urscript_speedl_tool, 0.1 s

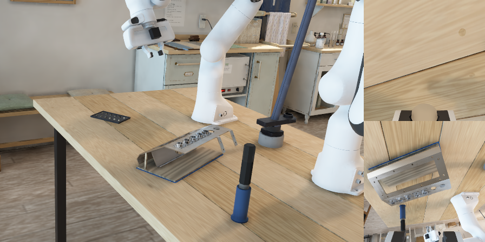R -78 256 1566, 39 87 -30, 79 -15 60, 34. L 538 479 886, -16 99 1, 18 4 -98, 22. Camera 595, 3 31 95, 100 -8 0

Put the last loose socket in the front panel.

speedl(in_tool([-0.059, -0.028, 0.074, -0.08, -0.13, -0.44]), a=5) # right
rq_move(146) # right
speedl(in_tool([-0.172, -0.149, -0.098, 0.18, 0.10, 0.26]), a=5) # left
rq_move(255) # left
